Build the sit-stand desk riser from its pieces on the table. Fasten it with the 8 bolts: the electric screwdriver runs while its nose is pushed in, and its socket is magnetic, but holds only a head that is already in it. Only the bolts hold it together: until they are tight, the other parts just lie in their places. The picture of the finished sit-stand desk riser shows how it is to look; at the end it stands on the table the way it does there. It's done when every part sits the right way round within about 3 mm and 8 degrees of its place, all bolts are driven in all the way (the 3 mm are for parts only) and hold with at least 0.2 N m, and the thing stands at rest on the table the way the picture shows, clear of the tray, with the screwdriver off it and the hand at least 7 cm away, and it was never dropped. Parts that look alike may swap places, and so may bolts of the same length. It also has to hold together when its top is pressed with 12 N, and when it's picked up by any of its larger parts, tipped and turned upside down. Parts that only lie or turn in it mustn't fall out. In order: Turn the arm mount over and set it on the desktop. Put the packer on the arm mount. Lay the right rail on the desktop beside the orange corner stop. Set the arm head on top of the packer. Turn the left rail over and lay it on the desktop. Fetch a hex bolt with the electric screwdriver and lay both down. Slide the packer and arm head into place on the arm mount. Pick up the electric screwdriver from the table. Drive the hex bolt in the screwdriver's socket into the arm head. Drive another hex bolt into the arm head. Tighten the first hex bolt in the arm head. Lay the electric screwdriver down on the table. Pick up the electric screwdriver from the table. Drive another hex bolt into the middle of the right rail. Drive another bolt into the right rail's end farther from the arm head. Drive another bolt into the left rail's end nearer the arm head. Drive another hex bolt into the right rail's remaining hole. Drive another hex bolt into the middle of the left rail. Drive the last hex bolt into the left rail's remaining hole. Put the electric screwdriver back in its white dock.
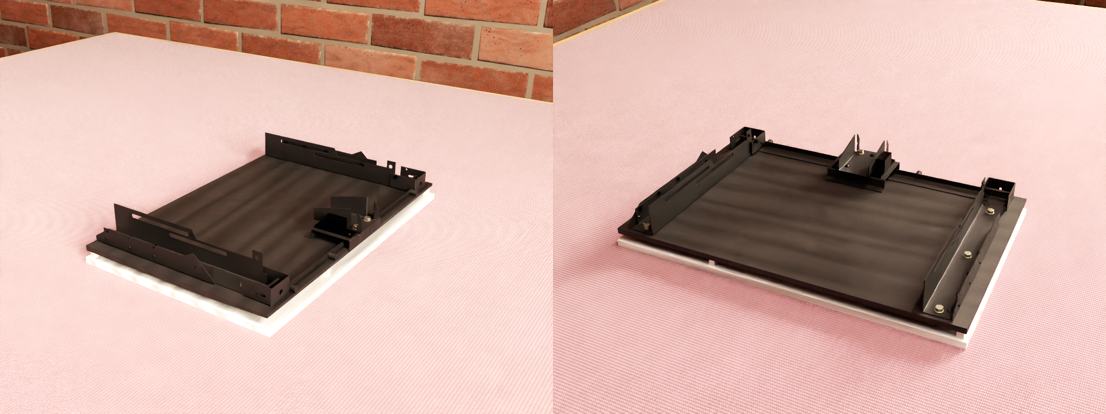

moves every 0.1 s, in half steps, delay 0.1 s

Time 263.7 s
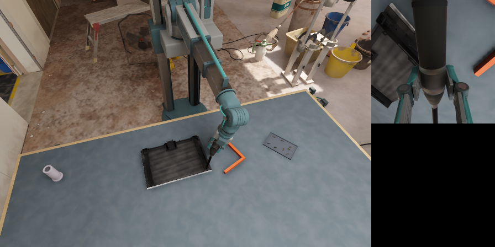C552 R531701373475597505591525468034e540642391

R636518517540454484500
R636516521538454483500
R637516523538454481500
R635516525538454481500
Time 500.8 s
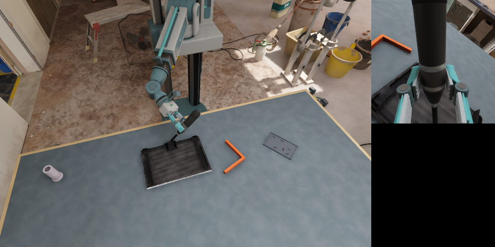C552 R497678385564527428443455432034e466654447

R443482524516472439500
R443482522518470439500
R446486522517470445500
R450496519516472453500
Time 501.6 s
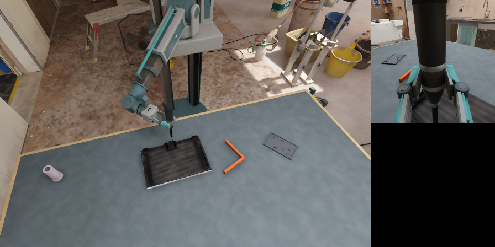C552 R481676391587496450450496413034e440669438

R500526502
R500514502
hold
hold
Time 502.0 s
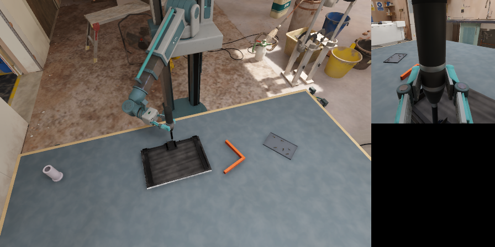C552 R480681391587496451451497413034e439675437

hold
hold
hold
hold
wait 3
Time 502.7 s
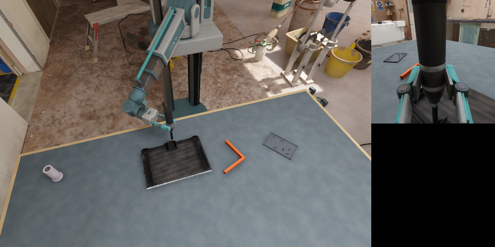C552 R480681391587496451451497413034e439675437

hold
hold
hold
hold
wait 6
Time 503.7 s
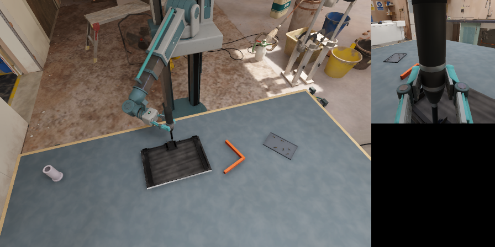C552 R480681391587496451451497413034e439675437

hold
hold
hold
hold
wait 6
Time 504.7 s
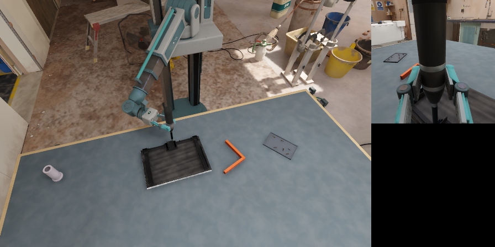C552 R480681391587496451451497413034e439675437

hold
hold
hold
hold
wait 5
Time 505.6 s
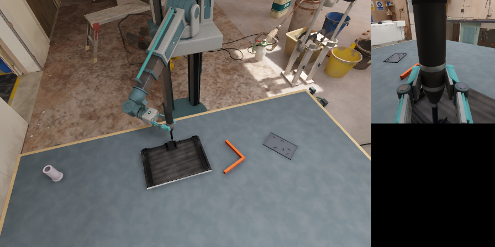C552 R480681391587496451451497413034e439675437

hold
hold
hold
hold
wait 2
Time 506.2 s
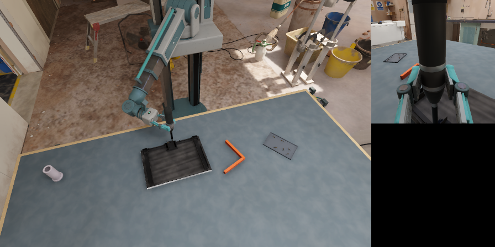C552 R480681391587496451451497413034e439675437

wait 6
R500500500
R498506500
R498510500
hold
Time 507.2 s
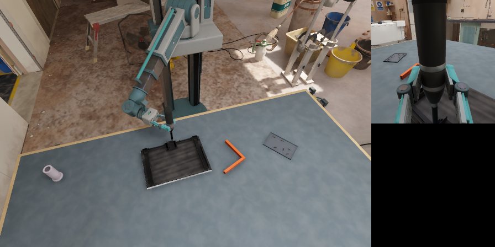C552 R480681391587496451451497413034e439675437

hold
hold
hold
hold
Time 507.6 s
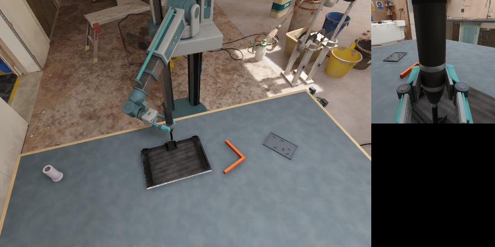C552 R480682391587496451451497413034e439676437

hold
hold
hold
hold
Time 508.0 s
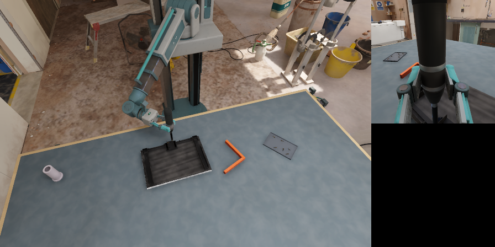C552 R480682391587496451451497413034e439676437

hold
hold
hold
hold
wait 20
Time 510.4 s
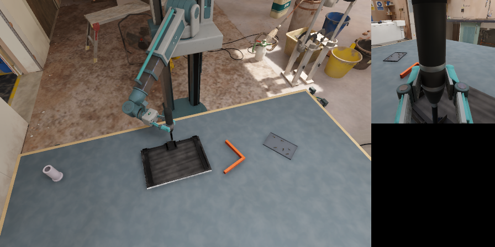C552 R480682391587496451451497413034e439676437

hold
hold
hold
hold
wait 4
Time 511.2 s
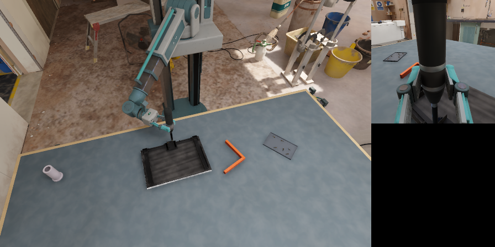C552 R480682391587496451451497413034e439676437

hold
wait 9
R498504502
R498508502
R498510502
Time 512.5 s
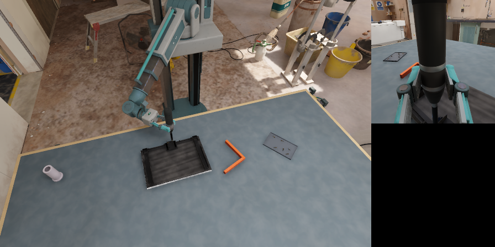C552 R480682391587495451451497413034e439676437

hold
R498506500
R500506500
hold
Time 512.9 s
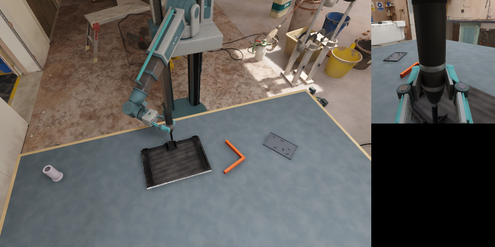C552 R480683392587495451451497413034e439678438

R500506498
hold
hold
R502504500
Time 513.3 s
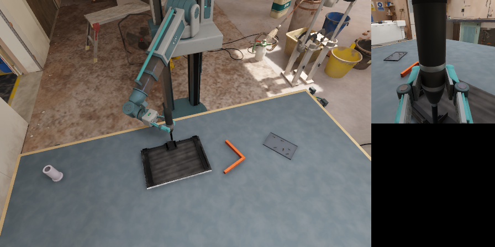C552 R480684392587496451451498413034e438678438

R502506500
R500506500
hold
R499506496
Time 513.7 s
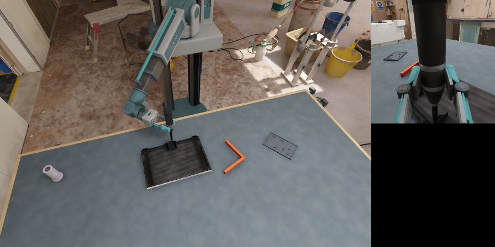C552 R480684392587495451451497413034e438678438

R499506494
hold
R501506496
R501508496
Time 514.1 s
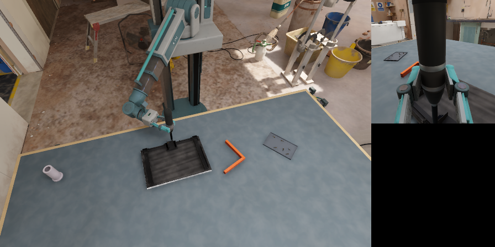C552 R480684392587495451451498413034e438678437

R499510496
hold
hold
hold
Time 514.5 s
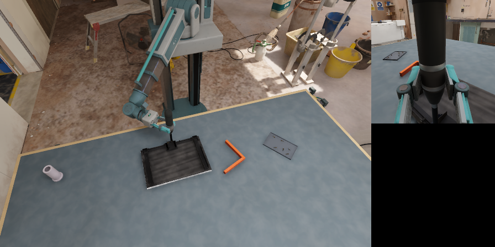C552 R480685391587495451451497413034e438679437

R500502500
hold
hold
hold
hold
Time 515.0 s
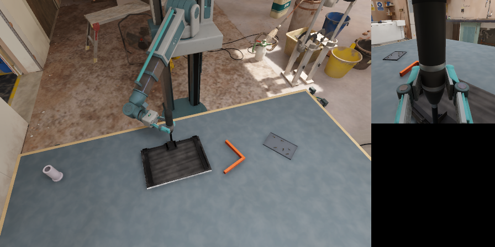C552 R480685391587495451451497413034e438679437

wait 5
R498498500
R498496500
R498494500
hold
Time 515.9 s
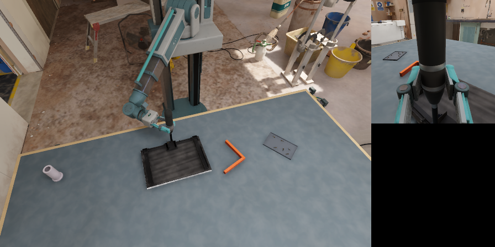C552 R480685391587495451451497413034e438679437

R498496500
hold
hold
hold
hold
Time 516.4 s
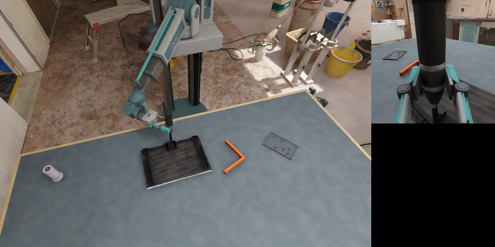C552 R479685391587496451451497413034e438678437

hold
hold
R500498498
hold
R500500498
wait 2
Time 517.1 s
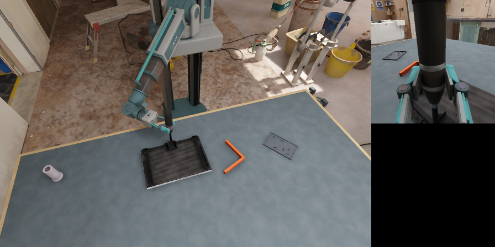C552 R479685391587496451451497413034e438678437

R498500502
hold
R500502502
R502502500
hold
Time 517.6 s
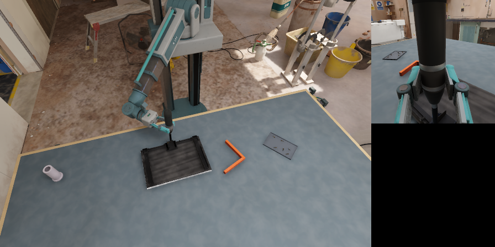C552 R479685391587496451451497413034e438679437

hold
hold
hold
hold
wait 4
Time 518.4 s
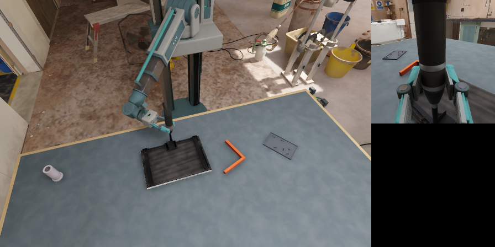C552 R479685391587496451451497413034e438679437

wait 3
R500498498
R500492498
R500486500
R500482500
R500482502
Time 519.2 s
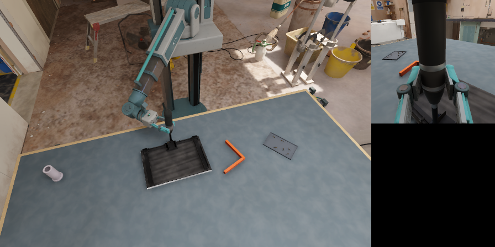C552 R479684391587496451451497413034e438678437

R500486502
hold
hold
hold
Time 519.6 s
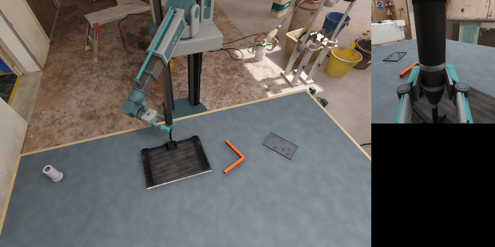C552 R479682391587496451451497413034e438676437

hold
hold
hold
hold
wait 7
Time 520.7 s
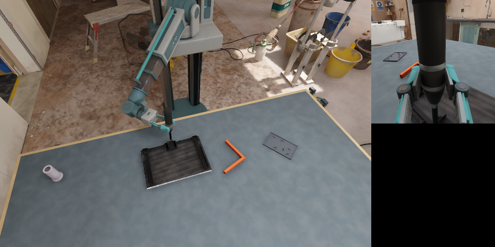C552 R479682391587496451451497413034e438676437

hold
hold
hold
hold
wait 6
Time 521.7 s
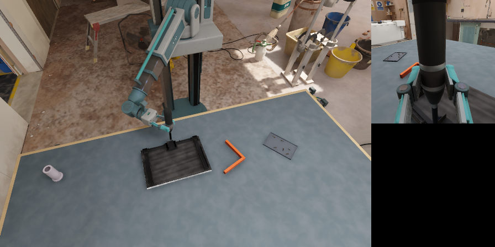C552 R479682391587496451451497413034e438676437

hold
hold
hold
hold
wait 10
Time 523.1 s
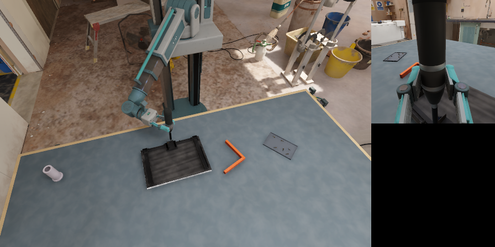C552 R479682391587496451451497413034e438676437

hold
hold
hold
hold
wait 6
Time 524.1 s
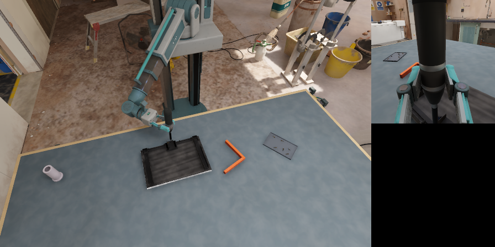C552 R479682391587496451451497413034e438676437

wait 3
R502502500
R506508497
R508510497
R506510499
R504506499
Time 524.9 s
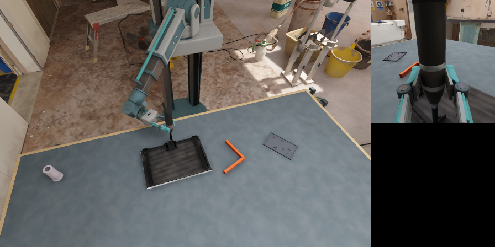C552 R480683391587496451451497413034e439677437

hold
R500502500
R498502502
hold
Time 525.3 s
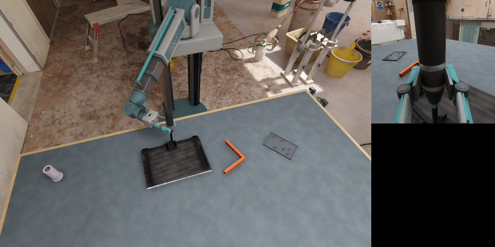C552 R480684391587496451451497413034e439678437

hold
R500498500
R502498500
R502498502
R503500504
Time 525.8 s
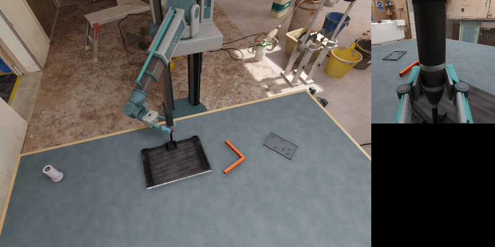C552 R480685391587496451451497413034e439678437

R500500502
hold
R498500498
R500500498502500500500
hold
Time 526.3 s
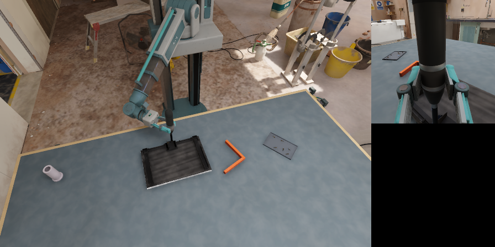C552 R480685391587496451451497413034e439678437

R500502502
hold
hold
hold
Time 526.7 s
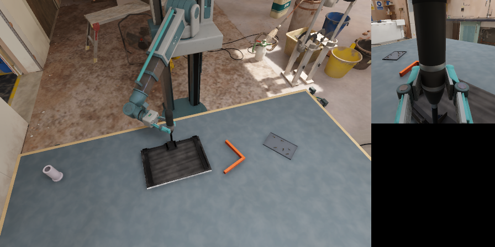C552 R480685391587496451451497413034e439679437

hold
hold
hold
hold
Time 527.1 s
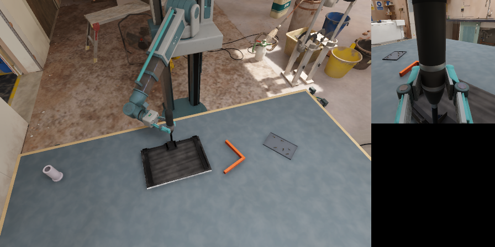C552 R480685391587496451451497413034e439679437

hold
hold
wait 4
R500498500
R500496500
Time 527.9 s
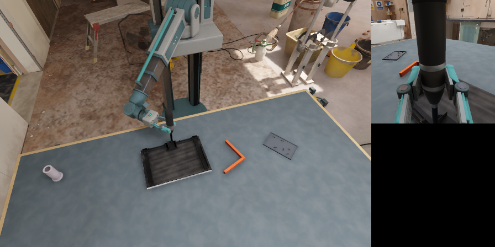C552 R480685391587496451451497413034e439679437

R498494498
R498492498
hold
hold
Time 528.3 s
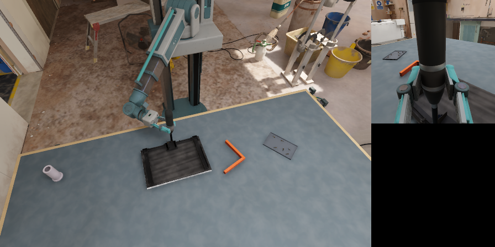C552 R480685391587496451451497413034e439678437

R500498500
R500500500
hold
hold
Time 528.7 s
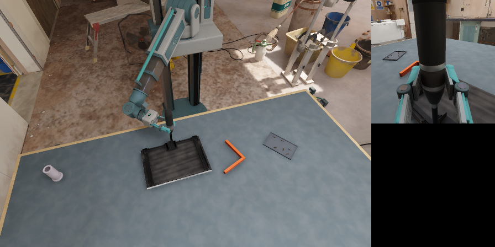C552 R480684391587496451451497413034e439678437

R500500502
hold
R500500500
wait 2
R502500498
R502498500
R500500502
R500502502
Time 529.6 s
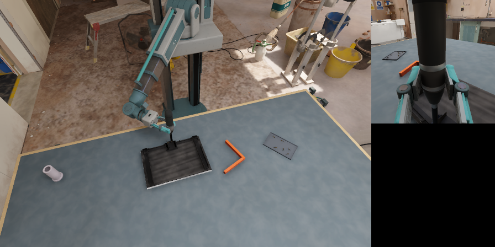C552 R480685391587496451451497413034e439678437

R498504502
hold
hold
hold
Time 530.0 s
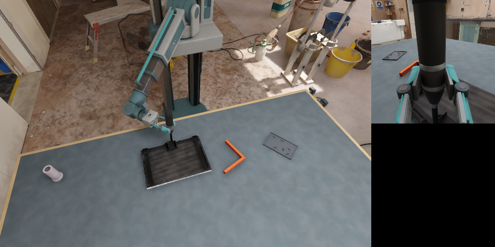C552 R480685391587496451451497413034e439679437

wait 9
R500500498
R500496498
R500494498
R500492500
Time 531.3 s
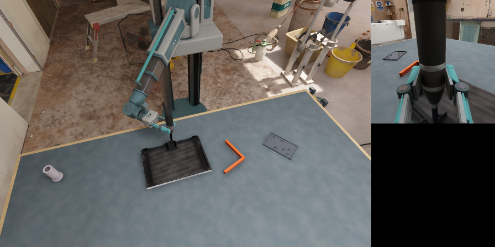C552 R480685391587496451451498413034e439679437

hold
R500494502
R500498502
R500500500
hold
